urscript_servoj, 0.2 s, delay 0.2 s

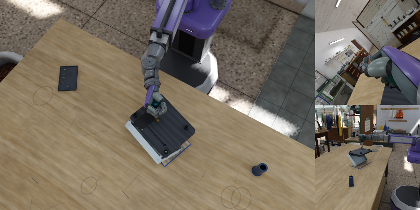R joints -14 93 32 89 -26 -3, 697 296 336, 22 97 -3, 97 -22 11, 0, tips 36 65 102, 18 32 74, 6 29 74, -9 26 68, -19 27 70. Torso joints 545. Base. Camera 1023 477 1300, -33 -22 -92, -53 85 -2
servoj([-0.2442, 1.6303, 0.032, 1.5447, -0.4588, -0.0563])
rq_move(255)
set_thumb([0.036, 0.065, 0.102])
set_index([0.018, 0.032, 0.074])
set_middle([0.006, 0.029, 0.074])
set_ring([-0.009, 0.026, 0.068])
set_little([-0.019, 0.027, 0.070])
set_torso([0.545])
set_base([0.000, 0.000, 0.0000])

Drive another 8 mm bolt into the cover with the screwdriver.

servoj([-0.2127, 1.6584, 0.029, 1.4985, -0.4997, 0.0019])
set_thumb([0.035, 0.067, 0.101])
set_index([0.019, 0.031, 0.073])
set_ring([-0.009, 0.026, 0.057])
set_little([-0.017, 0.027, 0.050])
